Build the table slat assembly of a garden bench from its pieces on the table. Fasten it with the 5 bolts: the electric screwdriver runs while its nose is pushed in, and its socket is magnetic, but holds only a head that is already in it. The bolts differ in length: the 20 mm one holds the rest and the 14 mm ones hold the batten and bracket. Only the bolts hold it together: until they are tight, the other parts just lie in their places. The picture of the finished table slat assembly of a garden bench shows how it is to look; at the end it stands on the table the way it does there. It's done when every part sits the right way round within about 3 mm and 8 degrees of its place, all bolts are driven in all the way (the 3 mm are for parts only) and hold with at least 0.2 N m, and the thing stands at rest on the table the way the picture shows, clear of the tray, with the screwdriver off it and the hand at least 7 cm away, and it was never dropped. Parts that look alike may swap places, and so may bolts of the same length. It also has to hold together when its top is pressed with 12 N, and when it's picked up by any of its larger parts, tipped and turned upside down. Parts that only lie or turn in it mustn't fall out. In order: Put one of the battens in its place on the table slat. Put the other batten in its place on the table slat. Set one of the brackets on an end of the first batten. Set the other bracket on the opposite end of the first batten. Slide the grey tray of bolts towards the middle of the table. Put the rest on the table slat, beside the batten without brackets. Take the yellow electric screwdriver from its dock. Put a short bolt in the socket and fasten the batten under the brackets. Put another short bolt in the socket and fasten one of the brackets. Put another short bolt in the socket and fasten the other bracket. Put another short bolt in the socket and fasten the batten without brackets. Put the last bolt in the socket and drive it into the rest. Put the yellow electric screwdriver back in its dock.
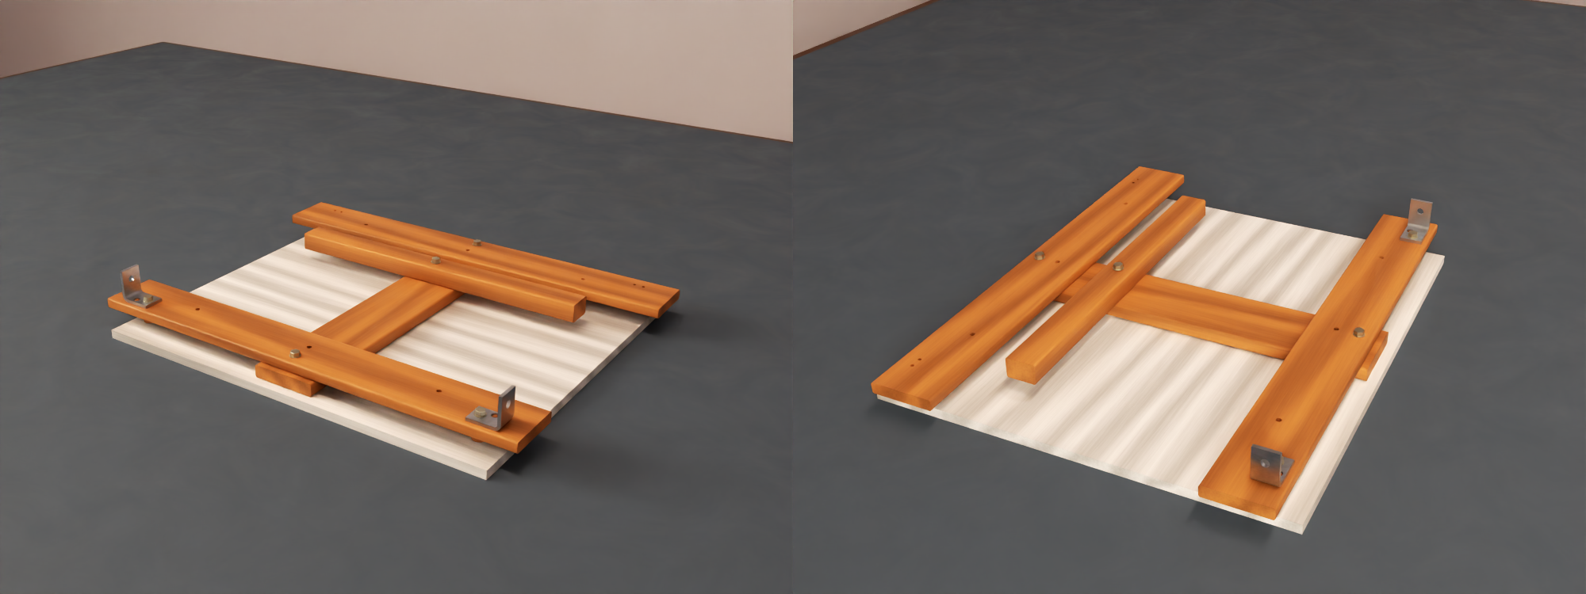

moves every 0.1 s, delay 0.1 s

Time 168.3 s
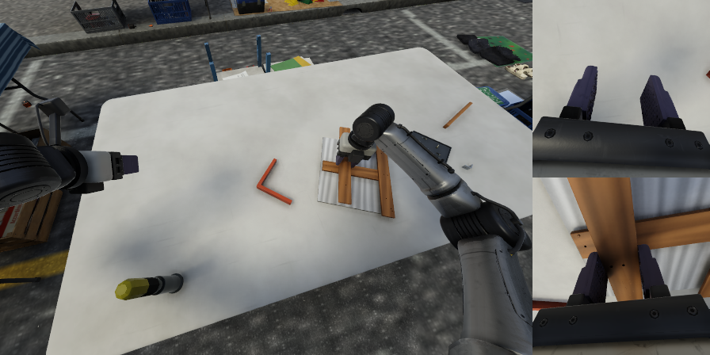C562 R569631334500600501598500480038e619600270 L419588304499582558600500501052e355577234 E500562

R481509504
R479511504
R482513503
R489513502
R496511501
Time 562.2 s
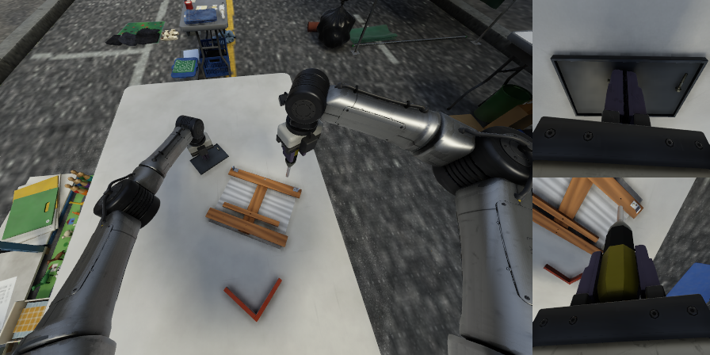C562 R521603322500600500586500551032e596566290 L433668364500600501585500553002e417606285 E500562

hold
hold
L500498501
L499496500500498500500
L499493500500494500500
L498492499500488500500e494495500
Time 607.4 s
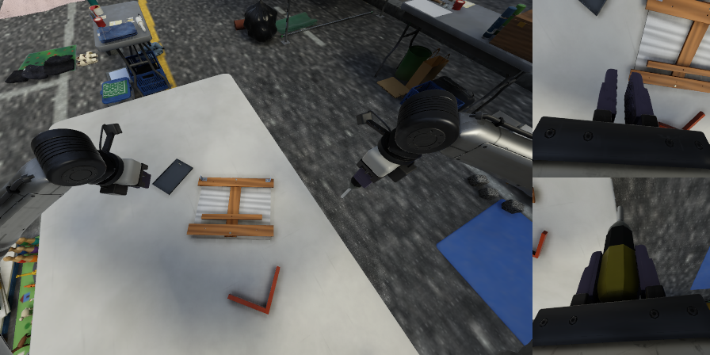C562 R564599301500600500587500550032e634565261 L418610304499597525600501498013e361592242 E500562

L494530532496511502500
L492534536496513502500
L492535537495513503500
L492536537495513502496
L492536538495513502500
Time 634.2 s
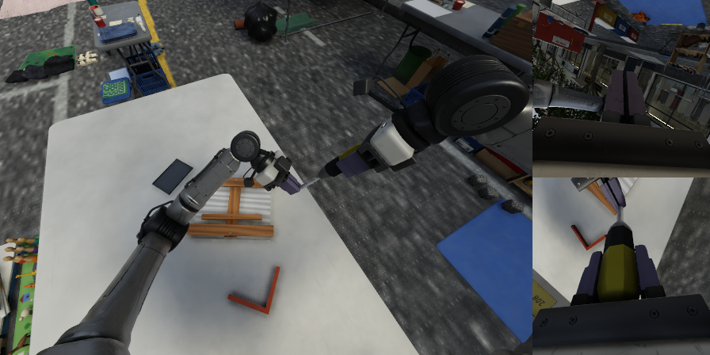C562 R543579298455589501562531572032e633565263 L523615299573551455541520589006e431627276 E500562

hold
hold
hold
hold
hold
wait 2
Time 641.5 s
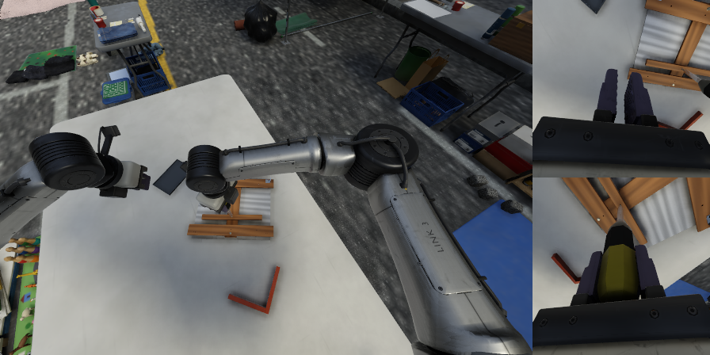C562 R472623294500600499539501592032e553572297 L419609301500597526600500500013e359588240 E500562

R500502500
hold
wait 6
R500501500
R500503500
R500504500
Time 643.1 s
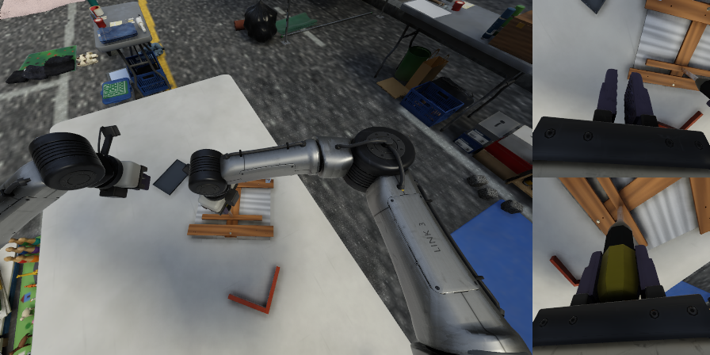C562 R472626293500600499539501592032e553573297 L419609301500597526600500500013e359588240 E500562

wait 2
R500500501
R500501501
R500502500
R500502500
hold
R500503500
hold
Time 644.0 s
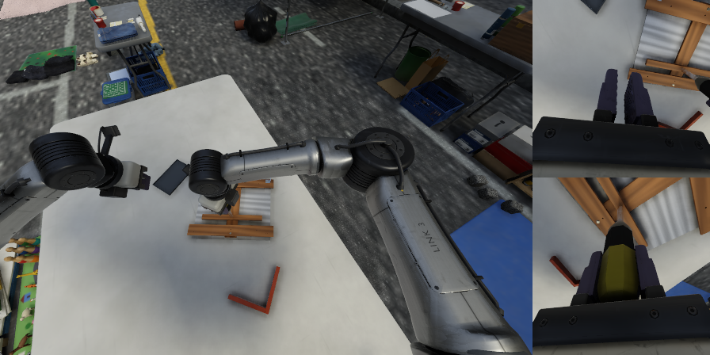C562 R472626293500600499539501592032e553574297 L419609301500597526600500500013e359588240 E500562

hold
R500503500
hold
hold
R500503500
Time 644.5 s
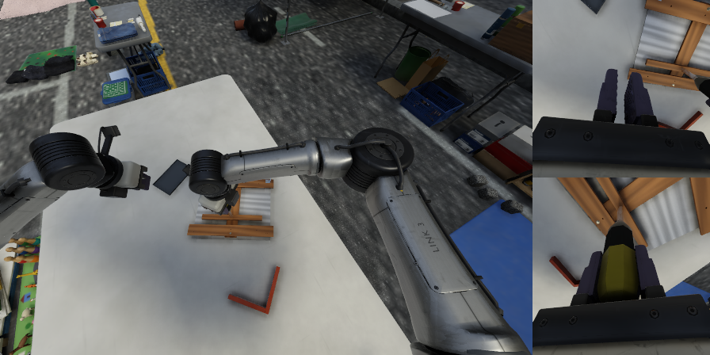C562 R472626294500600499539501592032e553574297 L419609301500597526600500500013e359588240 E500562

R500504500
hold
R500504500
hold
hold
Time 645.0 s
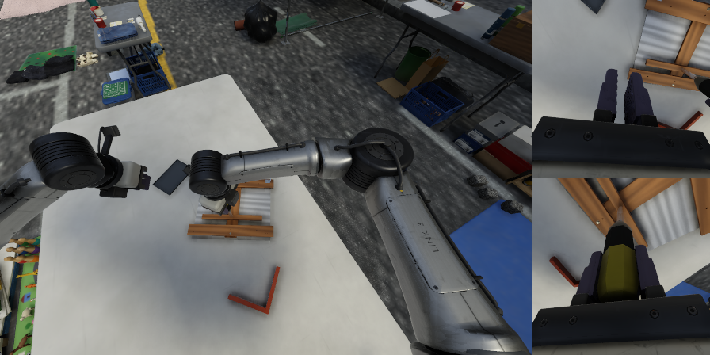C562 R472627294500600499539501592032e553574297 L419609301500597526600500500013e359588240 E500562

R500504500
hold
hold
hold
hold
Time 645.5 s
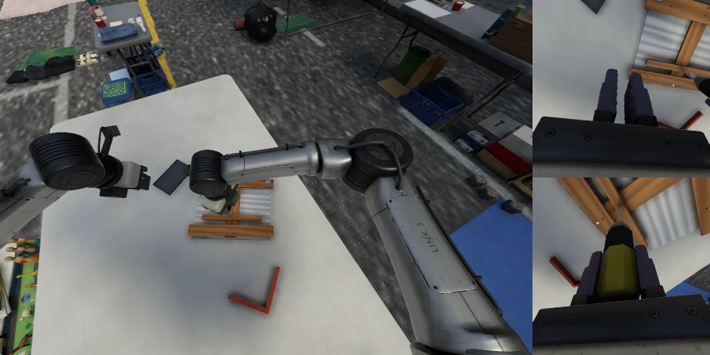C562 R472627294500600499539501592032e553574297 L419609301500597526600500500013e359588240 E500562

hold
R500504500
hold
hold
hold
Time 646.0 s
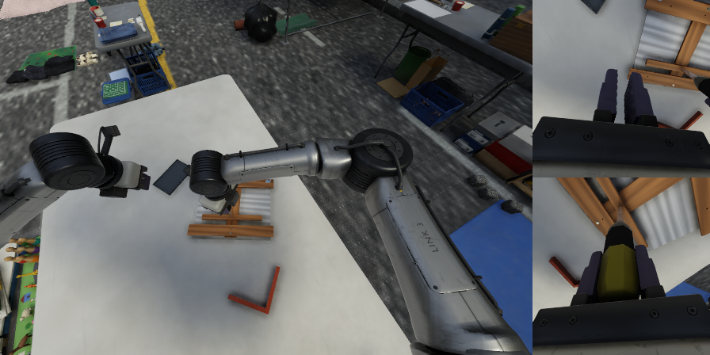C562 R472627294500600499539501592032e553575297 L419609301500597526600500500013e359588240 E500562

hold
hold
hold
hold
R500504500
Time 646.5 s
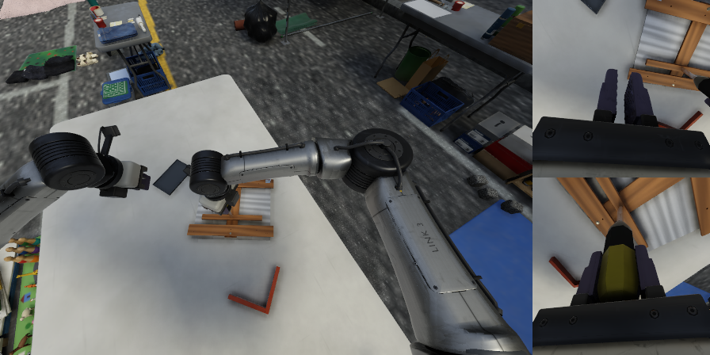C562 R472627294500600499539501592032e553575297 L419609301500597526600500500013e359588240 E500562

hold
hold
hold
hold
hold
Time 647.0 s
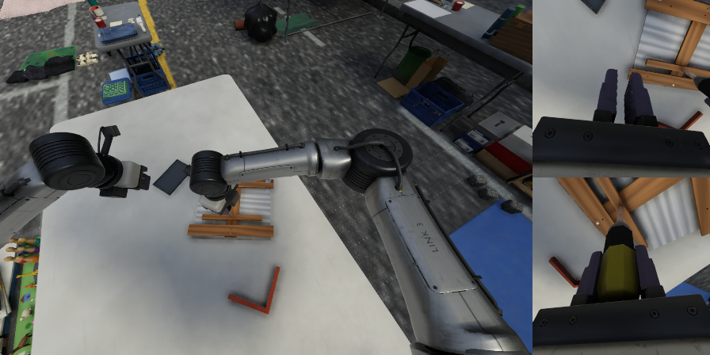C562 R472627294500600499539501592032e553575297 L419609301500597526600500500013e359588240 E500562

R500504500
hold
hold
hold
hold
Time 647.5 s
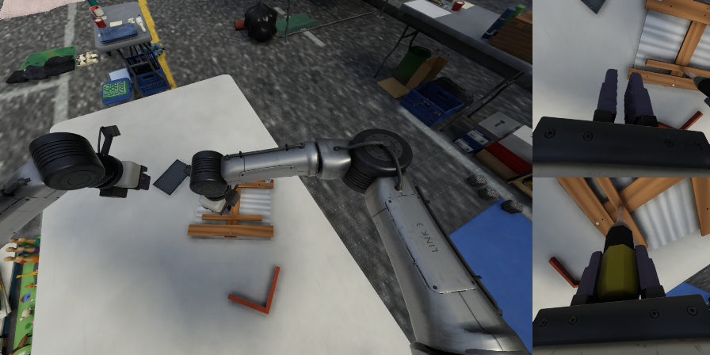C562 R472628294500600499539501592032e553575297 L419609301500597526600500500013e359588240 E500562

R500504500
hold
hold
hold
hold
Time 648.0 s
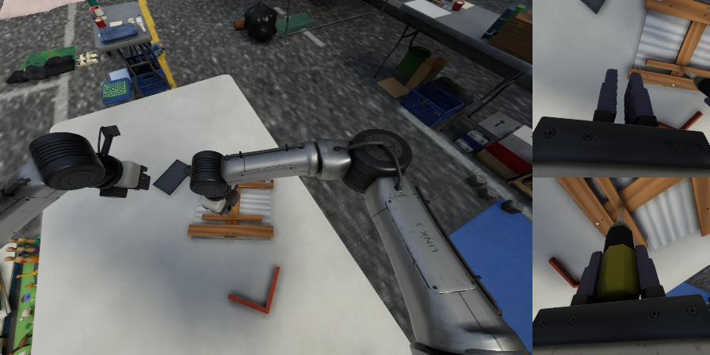C562 R472628294500600499539501592032e553575297 L419609301500597526600500500013e359588240 E500562

R500504500
hold
hold
hold
hold
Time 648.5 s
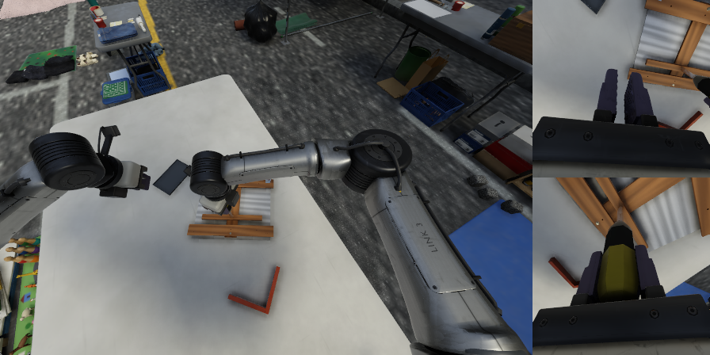C562 R472628294500600499539501592032e553575297 L419609301500597526600500500013e359588240 E500562

R500504500
hold
hold
hold
hold
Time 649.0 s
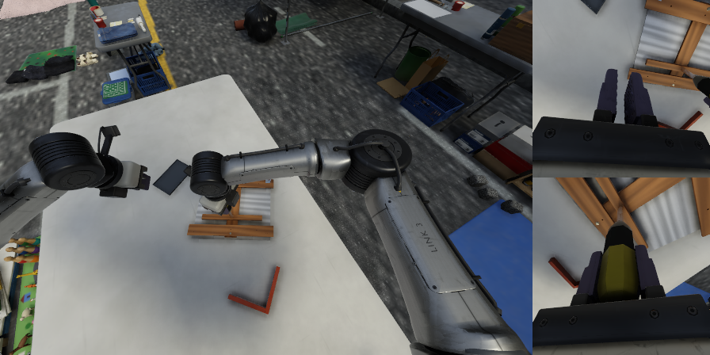C562 R472628294500600499539501592032e553575297 L419609301500597526600500500013e359588240 E500562

hold
hold
R500504500
hold
hold
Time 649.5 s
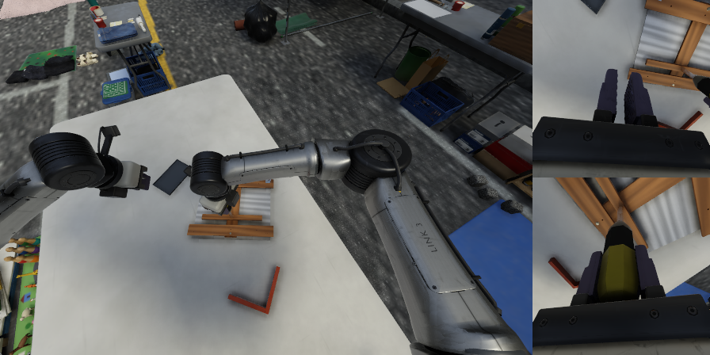C562 R472628294500600499539501592032e553575297 L419609301500597526600500500013e359588240 E500562

hold
hold
hold
hold
hold
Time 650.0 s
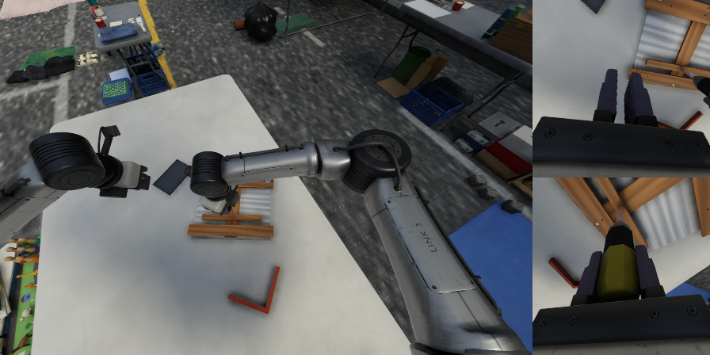C562 R472628294500600499539501592032e553575297 L419609301500597526600500500013e359588240 E500562

hold
R500504500
R500503500
hold
hold
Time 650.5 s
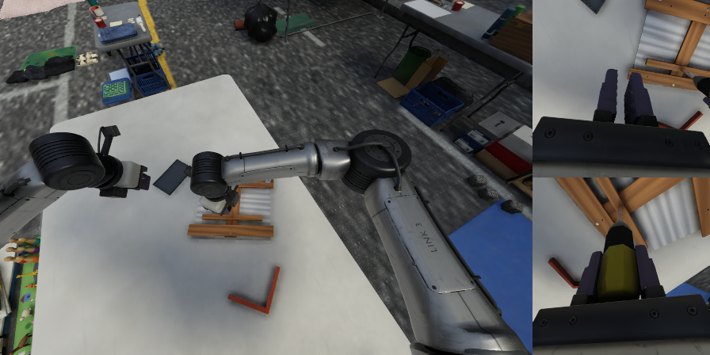C562 R472628294500600499539501592032e553575297 L419609301500597526600500500013e359588240 E500562

R500502500
R501500501500500501500
R505500504497500503500
R509501509493500507500
R512503513490500510500
R513504514489500511500
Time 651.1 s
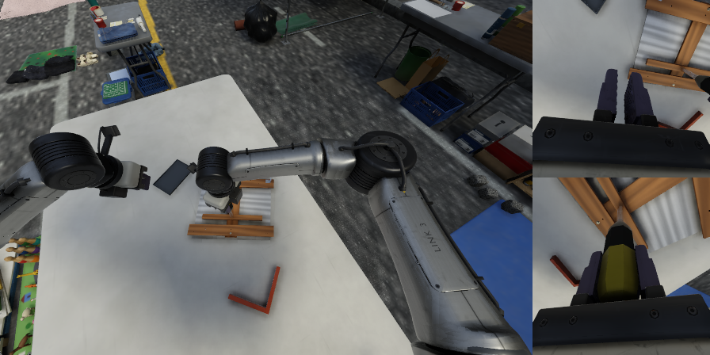C562 R473628295495600494538508592032e557577297 L419609301500597526600500500013e359588240 E500562

R513504514489501510500
R512504513490501510500
R509500510493500507500
R505494506496500504500
R501490502
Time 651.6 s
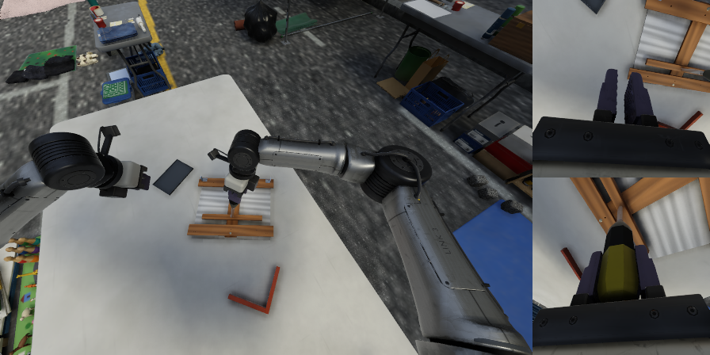C562 R480629302477594475535532588032e570585295 L419609301500597526600500500013e359588240 E500562

R500490501
R499493500
hold
hold
hold
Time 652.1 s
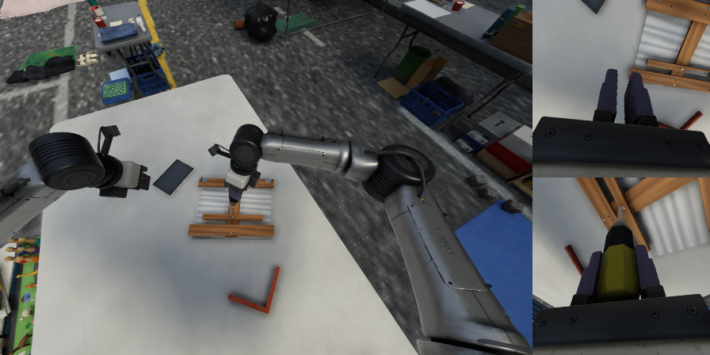C562 R480626302477594474535533588032e570584295 L419609301500597526600500500013e359588240 E500562

hold
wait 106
R501495500
R503491500500501500500
R510485501501503499500
R517480501501505498500e516483500
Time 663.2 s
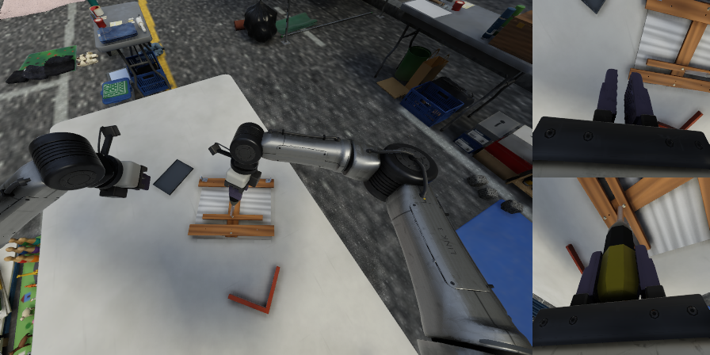C562 R481624302477594475536532587032e571584296 L419609301500597526600500500013e359588240 E500562

R527477501502508497500
R535476500503511496500
R542479500503513495500
R546481500503514494500
R547484501503515494500
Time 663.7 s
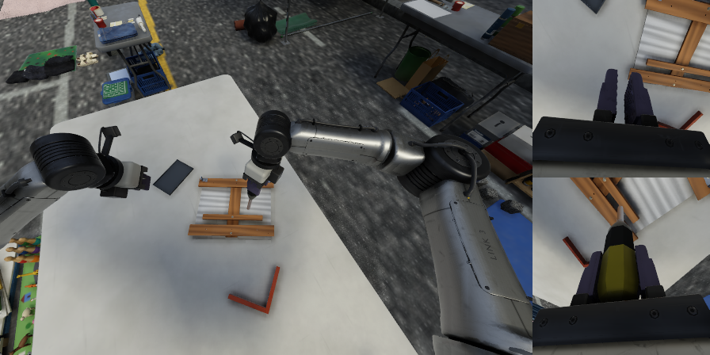C562 R498614302480596483553525581032e585575294 L419609301500597526600500500013e359588240 E500562

R548485501504516495500e542483484
R548488500504516495500 Le500501500
R548489500504516496500e541487479
R548491500504515496500
R549489501505515496500 L500498500
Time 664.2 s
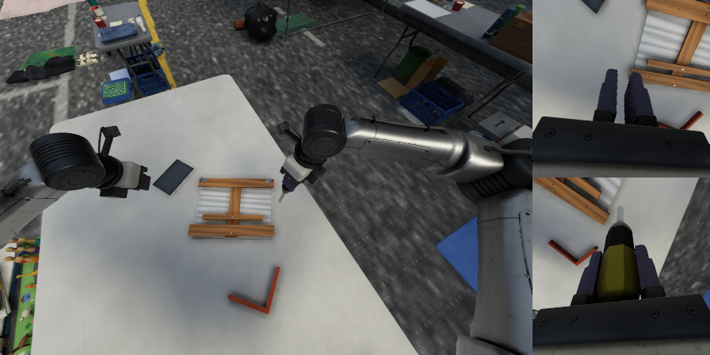C562 R522606303485599496576514564032e606567285 L419608301500597526600500500013e359587240 E500562

R549491501505516496500
R549494500505517497500
R551495499505517498500
R552496500506517498500e537496463
R552497500506517498500
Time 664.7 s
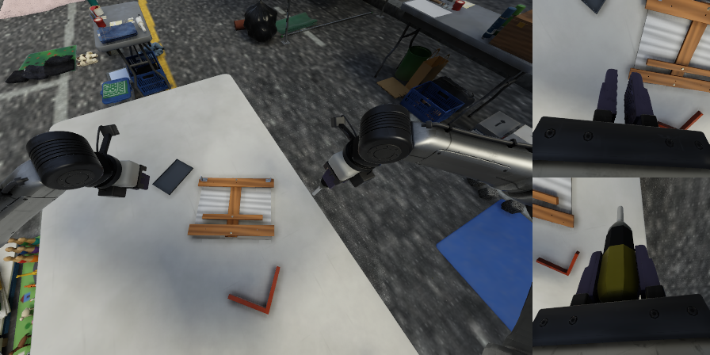C562 R548603302491599508592505540032e626565270 L419608301500597526600500500013e359588240 E500562

R551499500506517498500
R551503500506517499500
R550503500507516500500
R544505500506513500500
R535505500505511500500
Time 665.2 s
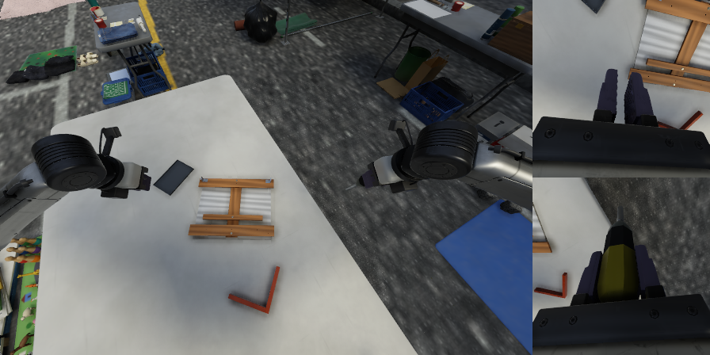C562 R577606302497597522600501509032e644568245 L419610301500597526600500500013e359588240 E500562

R524504501503508500500
R516503500502505500500
hold
R502500500501501499500
hold
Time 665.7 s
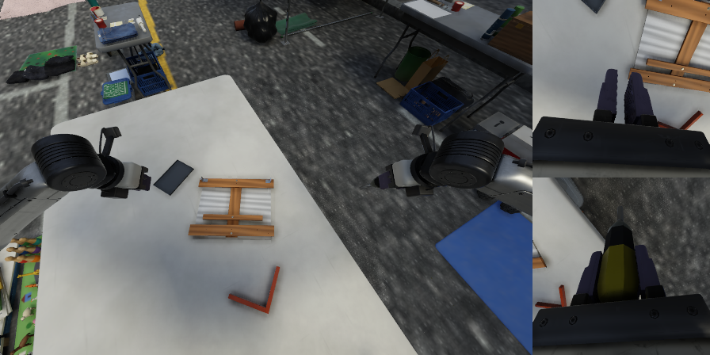C562 R584608302499597526600501501032e647568239 L419610301500597526600500500013e359588240 E500562

hold
hold
B500500498
B500500494
B500500487
B499501479
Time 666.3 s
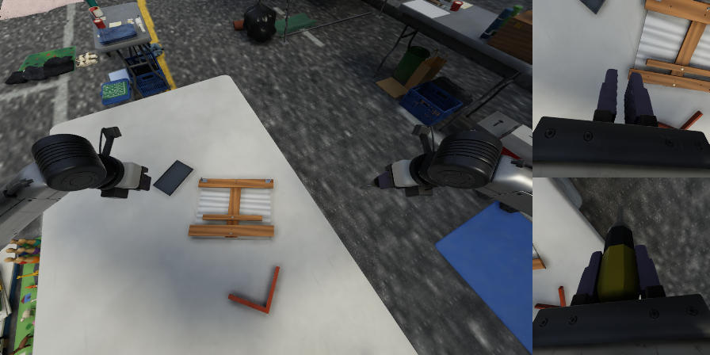C562 R584608303500597526600500501032e647569239 L419610301500597526600500500013e359588240 E500562

B499502472
B499502465
B499502458
B499502451
B498502445
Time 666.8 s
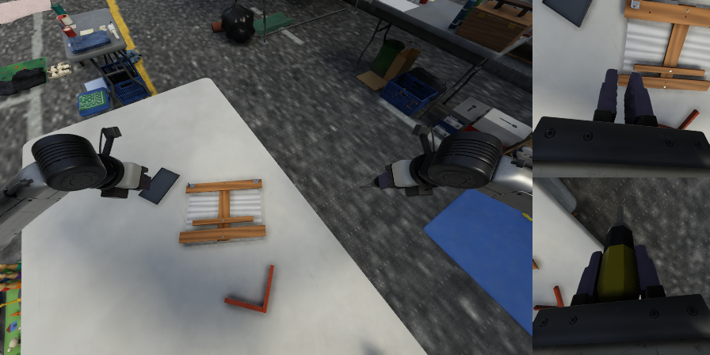C562 R584608303500597526600500501032e647568239 L419610301499597526600501500013e359588240 E500562

B498503440
B498504435
B497503430
B496503426
B497504422
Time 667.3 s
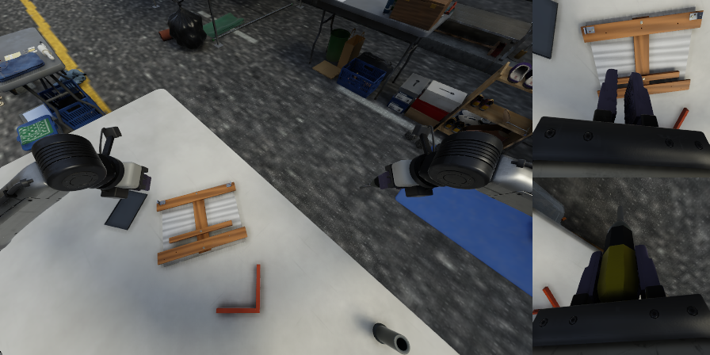C562 R584608303500597526600500501032e648569239 L419610301499597526600501500013e359588240 E500562

B496504419
B495503416
B495503413
B495503412
B495503412
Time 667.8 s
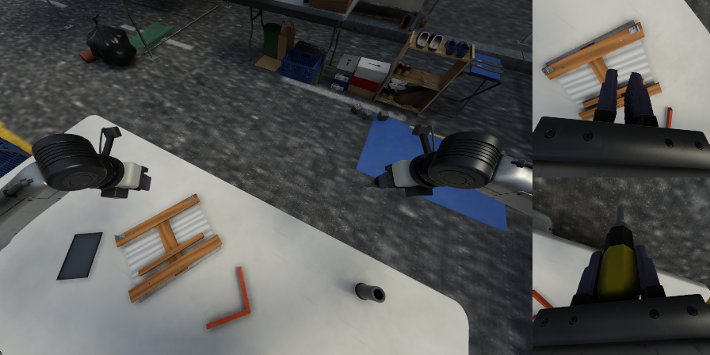C562 R584608302500597526600500501032e647568239 L419610301500597526600500500013e359588240 E500562

B495502412
R500499500 B494502412
B494502413
B494501414
B495500417
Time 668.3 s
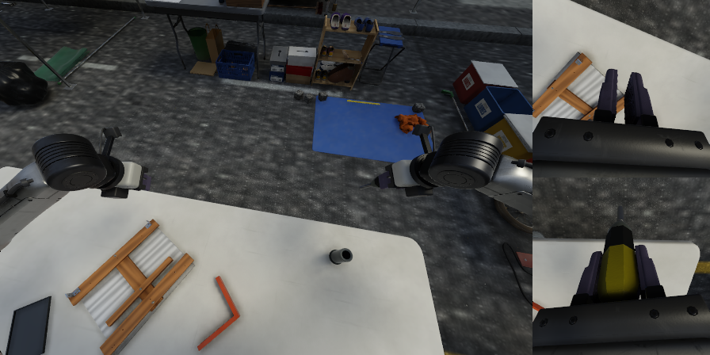C562 R584608303500597526600500501032e649568234 L419610301500597526600500500013e360588244 E500562

B495501420
B495501423
B495500427
B496499432
B496499436
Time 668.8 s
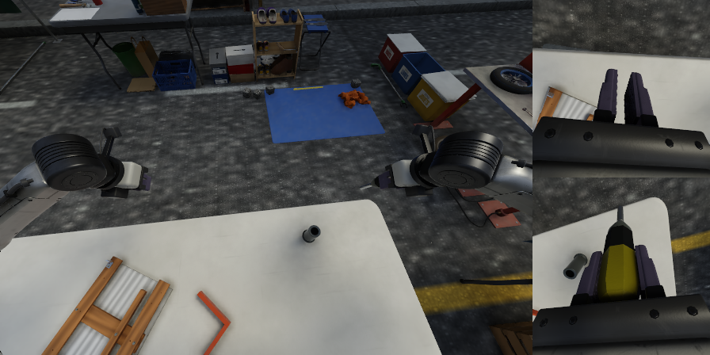C562 R584608303500597526600500501032e647568239 L419610301499597526600501500013e359588240 E500562

B497499442
B497500448
B498500455
B498499461
B498499467
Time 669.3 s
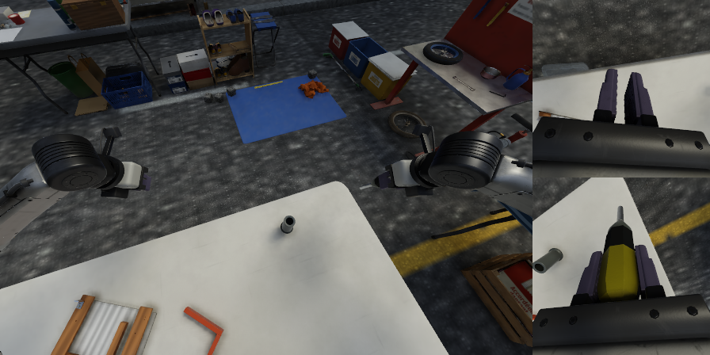C562 R584608303500597526600500501032e647568239 L419610301499597526600501500013e359588240 E500562

B499500474
B499500481
B500500489
hold
hold
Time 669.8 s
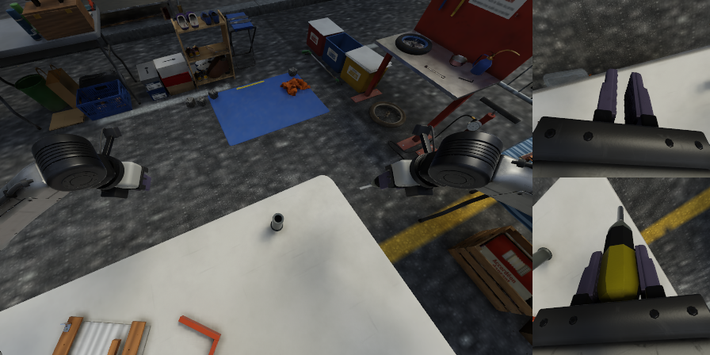C562 R584608303500597526600500501032e647568239 L419610301499597526600501500013e359588240 E500562

hold
hold
hold
hold
hold
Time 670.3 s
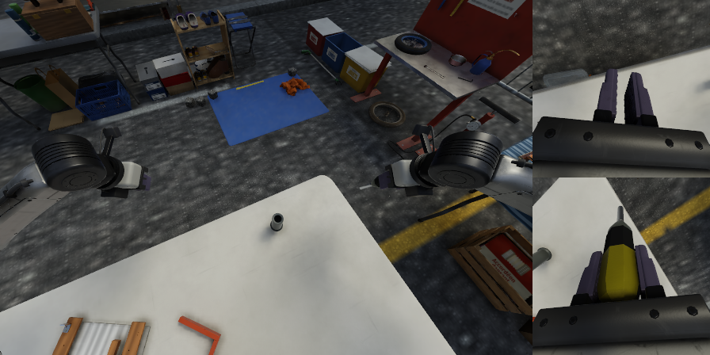C562 R584608303500597526600500501032e647568239 L419610301500597526600500500013e359588240 E500562

hold
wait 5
R497497500500498499500
R492495500499495499500
R482491500498490498500
R473488499497484496500
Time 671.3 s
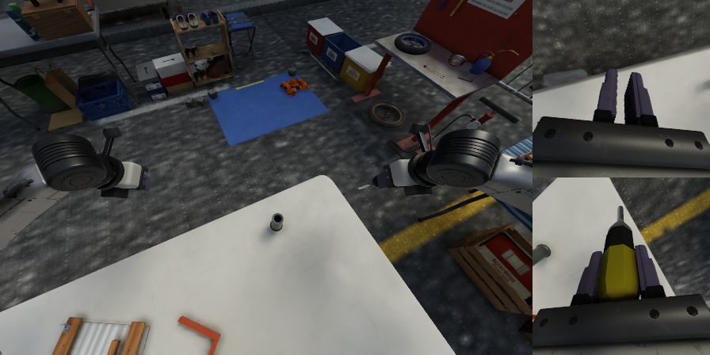C562 R582607302500597525600499505032e647568241 L419610301500597526600500500013e359588240 E500562

R463485498497478495500
R455484498496474495500
R450486496495471494500
R448489495495470494500e467489544
R448492493495470495500
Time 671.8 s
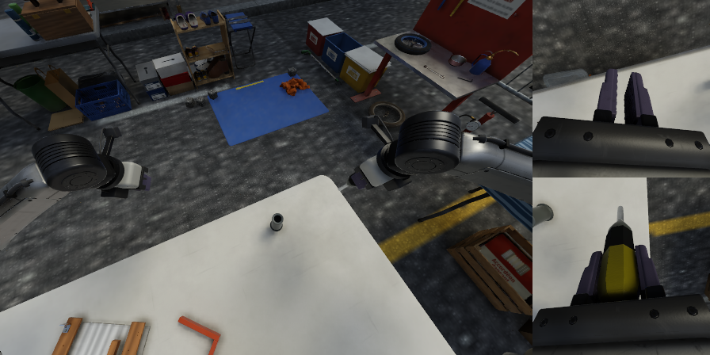C562 R560600301500599517587492548032e636565258 L419610301499597526600501500013e359588240 E500562

R449494491494470496500
R449495489495470497500
R450498488495471498500
R452501487495472498500e460496530
R454504486495473498500
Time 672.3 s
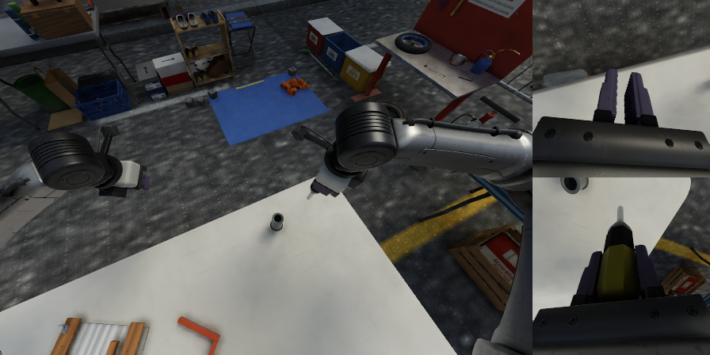C562 R531598295500600507546494589032e612561281 L419609301499597526600501500013e359588240 E500562

R458507486496475499500
R463511487496477500500
R472513490497483500500
R481515493498488500500
R490512497499493500500
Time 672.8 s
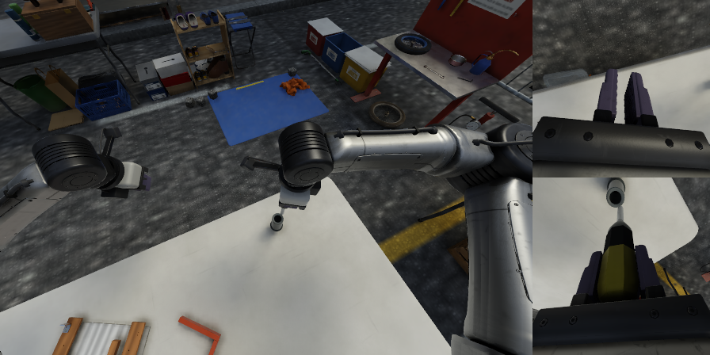C562 R514604289500600501511499599032e596565290 L419610301499597526600501500013e359588240 E500562

R496509499
hold
R500501500
hold
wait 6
R500501500
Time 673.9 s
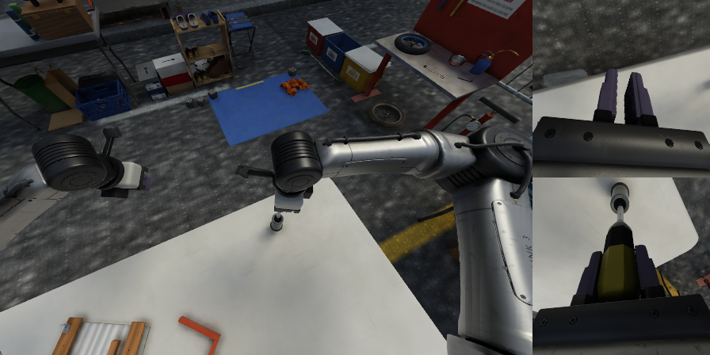C562 R513607288500600500509500600032e595567291 L419610301500597526600500500013e359588240 E500562

R500503500
R500507500
R500510500
R500513500
R500514500499500501500
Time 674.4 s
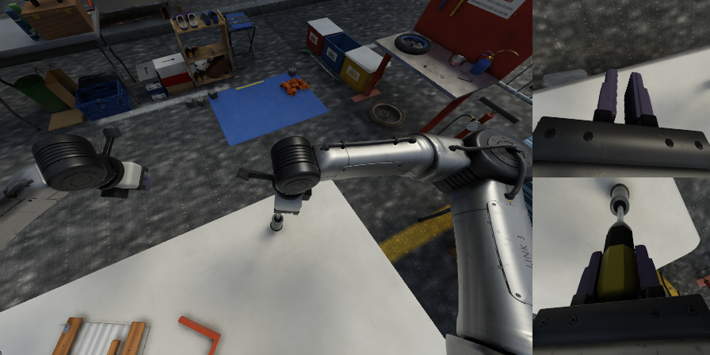C562 R513612288500600500509500600032e595569291 L419610301500597526600500500013e359588240 E500562

R499514500
R499514500
R499515499
R500517500e499507500
R500520500 Le500500500
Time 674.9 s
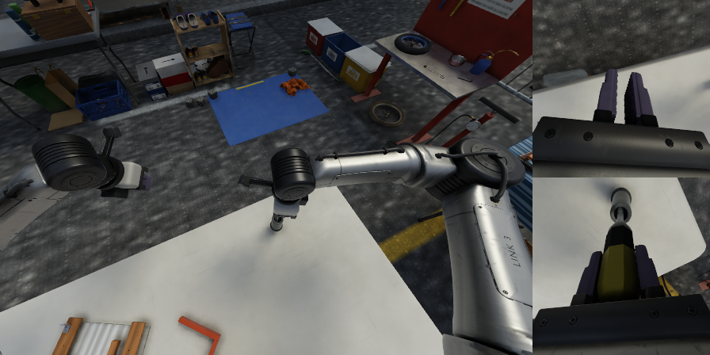C562 R513619288499600499509501600032e595574291 L419610301500597526600500500013e359588240 E500562

R500522500
R500520500
R500520500
R501513500
R501509500
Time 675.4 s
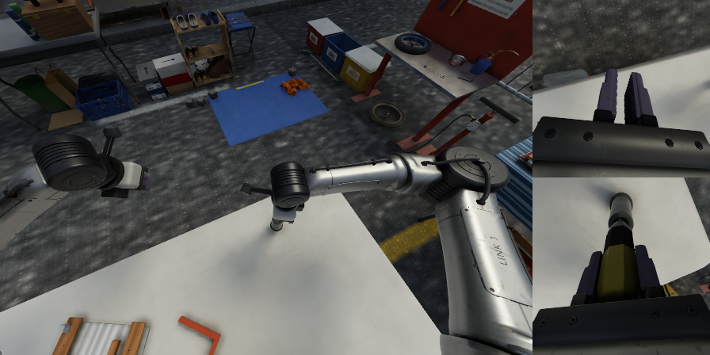C562 R513630288499600499509501600032e595579290 L419610301500597526600500500013e359588240 E500562

R500505500
R500503500
hold
hold
hold
